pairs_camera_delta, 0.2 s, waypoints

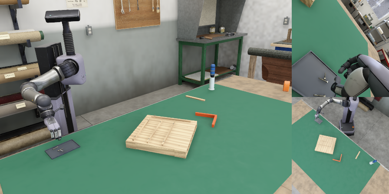R -434 208 1128, 4 93 37, 59 27 -76, 3, tips 14 28 90, 15 51 92, 5 36 63, -8 34 55. Base. Camera 654, -4 -93 -37

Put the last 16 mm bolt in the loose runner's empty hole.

position x=-1 y=+12 z=+5 rotation rx=+0.9 ry=+15.9 rz=+5.9 grip=+1 thumb thumb_x=+0 thumb_y=+0 thumb_z=+0 index index_x=+0 index_y=+0 index_z=-1 middle middle_x=+0 middle_y=+0 middle_z=+0 ring ring_x=+0 ring_y=+0 ring_z=+0
